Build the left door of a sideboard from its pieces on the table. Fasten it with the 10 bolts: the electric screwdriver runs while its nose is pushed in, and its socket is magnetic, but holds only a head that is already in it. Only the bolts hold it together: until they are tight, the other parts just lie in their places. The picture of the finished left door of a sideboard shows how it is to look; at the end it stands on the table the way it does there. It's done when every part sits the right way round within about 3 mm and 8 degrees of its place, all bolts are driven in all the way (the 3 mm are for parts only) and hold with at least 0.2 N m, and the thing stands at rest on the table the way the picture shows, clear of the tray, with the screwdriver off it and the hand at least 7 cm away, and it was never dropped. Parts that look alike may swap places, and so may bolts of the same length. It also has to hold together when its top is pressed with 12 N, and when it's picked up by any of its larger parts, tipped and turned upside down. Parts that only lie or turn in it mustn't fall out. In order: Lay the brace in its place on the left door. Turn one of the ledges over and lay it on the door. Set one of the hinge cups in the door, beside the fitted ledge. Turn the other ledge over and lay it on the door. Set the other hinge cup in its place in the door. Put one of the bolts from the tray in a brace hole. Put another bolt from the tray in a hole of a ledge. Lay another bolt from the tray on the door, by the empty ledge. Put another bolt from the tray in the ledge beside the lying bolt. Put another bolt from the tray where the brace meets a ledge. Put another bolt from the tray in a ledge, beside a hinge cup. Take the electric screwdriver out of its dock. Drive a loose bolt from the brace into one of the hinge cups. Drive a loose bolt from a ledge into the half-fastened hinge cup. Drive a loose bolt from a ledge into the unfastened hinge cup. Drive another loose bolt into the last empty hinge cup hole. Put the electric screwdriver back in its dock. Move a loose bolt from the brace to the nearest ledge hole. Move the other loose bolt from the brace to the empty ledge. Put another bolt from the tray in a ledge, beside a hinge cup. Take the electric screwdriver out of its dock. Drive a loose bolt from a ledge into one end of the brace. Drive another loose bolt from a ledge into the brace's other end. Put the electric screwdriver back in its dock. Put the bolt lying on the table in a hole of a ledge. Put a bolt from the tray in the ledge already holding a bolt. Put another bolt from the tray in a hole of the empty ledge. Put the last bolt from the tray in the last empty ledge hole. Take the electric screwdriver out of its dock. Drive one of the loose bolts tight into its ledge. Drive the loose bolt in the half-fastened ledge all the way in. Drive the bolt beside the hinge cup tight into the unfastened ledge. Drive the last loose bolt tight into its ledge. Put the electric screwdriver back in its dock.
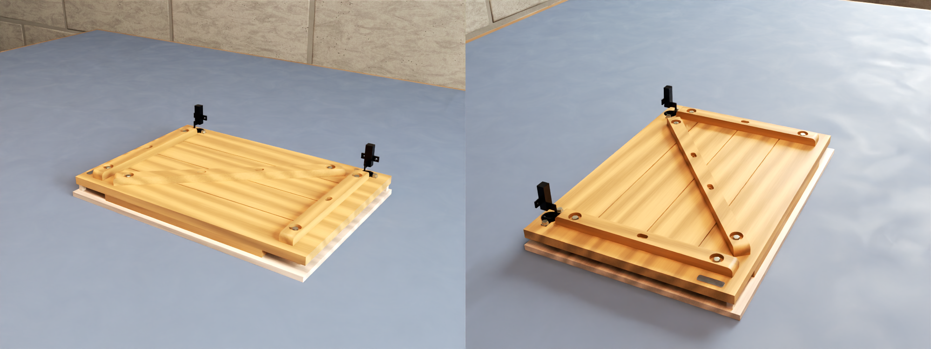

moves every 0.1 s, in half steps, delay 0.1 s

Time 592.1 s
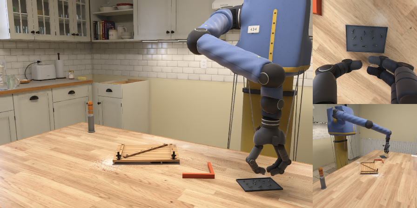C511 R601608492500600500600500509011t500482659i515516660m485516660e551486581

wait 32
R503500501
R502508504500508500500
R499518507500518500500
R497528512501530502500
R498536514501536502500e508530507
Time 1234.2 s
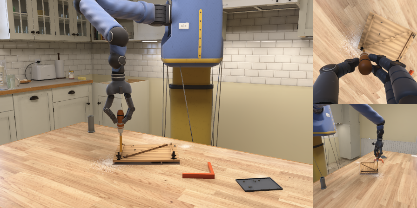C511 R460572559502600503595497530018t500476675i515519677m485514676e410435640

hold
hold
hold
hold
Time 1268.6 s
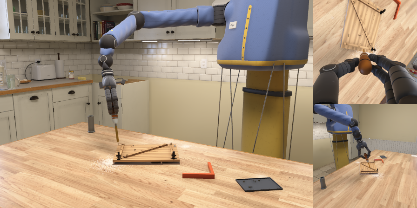C511 R447570592516593467522464409018t500476675i515518677m485513676e470449719

R518478413519444524500e543480333
R519480417519446521500m500490496e551512345
R520488429519450518500e559526354
R521494437518452515500e566520357
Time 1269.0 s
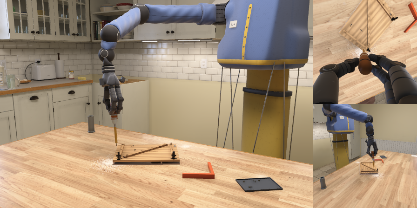C511 R450566573510598486563482424018t500476675i515518677m485513676e478443686

R519498448517460511500
R516500459514470509500i500479491
R510494466508484506500
R507496472503494503500
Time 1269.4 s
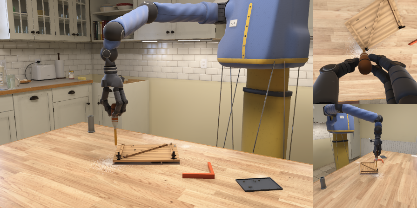C511 R452566564506600498581494442018t500476675i515518677m485513676e491444661

R505506481
R505512488
hold
hold
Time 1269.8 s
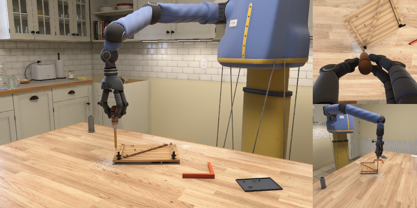C511 R453568559505600499583495444018t500476675i515518677m485513676e496446653

R504496501
hold
hold
hold
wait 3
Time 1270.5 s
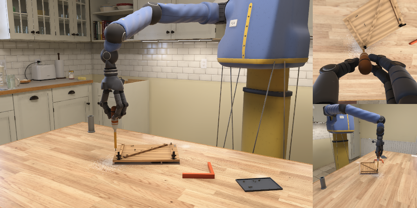C511 R453568559505600499583496444018t500476675i515518677m485513676e496446653

hold
hold
hold
hold
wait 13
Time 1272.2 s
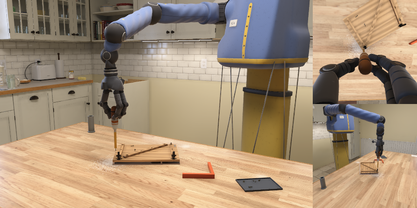C511 R453568559505600499583496444018t500476675i515518677m485513676e496446653

hold
hold
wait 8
R504500501
R505512504
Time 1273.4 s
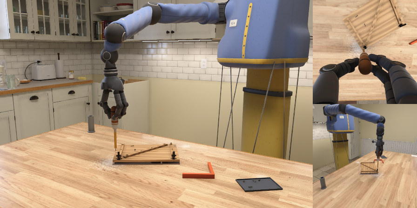C511 R453568559505600499583496444018t500476675i515518677m485513676e496446653

R506524505503500500500
R505526504
R504524501
R503524503
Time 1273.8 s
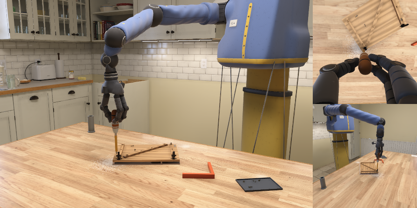C511 R453573559505600500583496444018t500476675i515518677m485513676e498450651

R503520503
R502508501499502502500
R504498501
hold
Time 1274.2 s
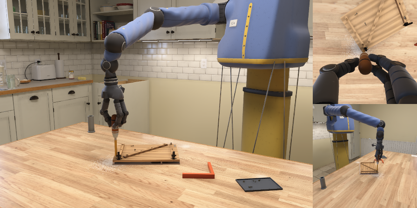C511 R453578559505600500582496443018t500476675i515518677m485513676e499453651

hold
hold
hold
hold
hold
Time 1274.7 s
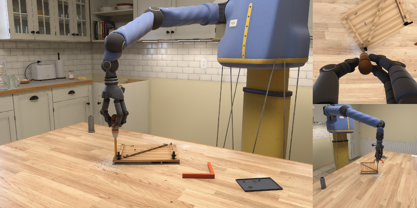C511 R453578559505600500582496443018t500476675i515518677m485513676e499453651

hold
hold
hold
hold
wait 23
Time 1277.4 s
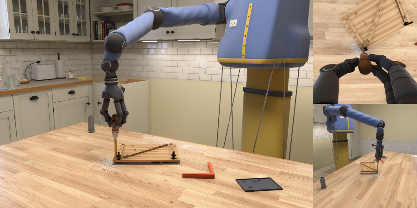C511 R453578559505600500582496443018t500476675i515518677m485513676e499453651

hold
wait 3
R506498502
R506500502m500490495
R506502502
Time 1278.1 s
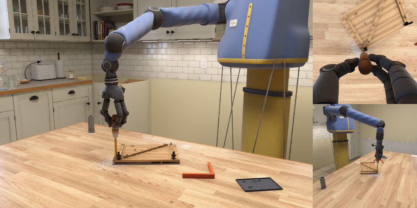C511 R453578559505600500582496443018t500476675i515518677m485513676e498453651

R503502503
R503504503
R504502501m500490496
R504502501
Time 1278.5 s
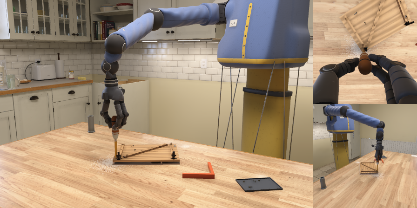C511 R453580560505600500582496443018t500476675i515518677m485513676e499454651

R504502501
R506502502
R504494501
hold
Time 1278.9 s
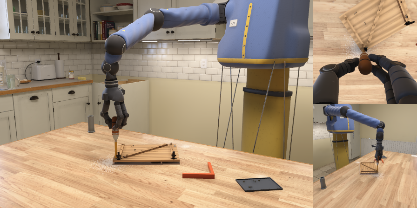C511 R453580560505600500582496443018t500476675i515518677m485513676e499455651

hold
hold
hold
hold
hold
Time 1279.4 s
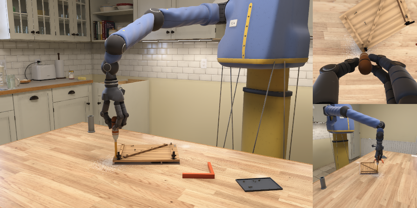C511 R453580559505600500582496443018t500476675i515518677m485513676e499455650

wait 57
R505494504
R505492504
hold
R504498501
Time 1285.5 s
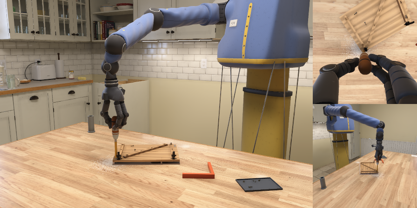C511 R453580560505600500582496443018t500476675i515518677m485513676e499454651

R506502499
hold
R506500502
R503494503
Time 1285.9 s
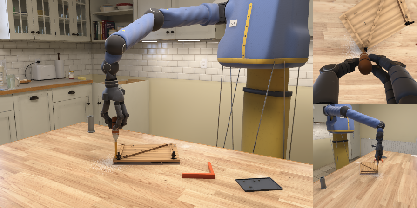C511 R453580559505600500582496443018t500476675i515518677m485513676e499455651

hold
R504496501
hold
hold
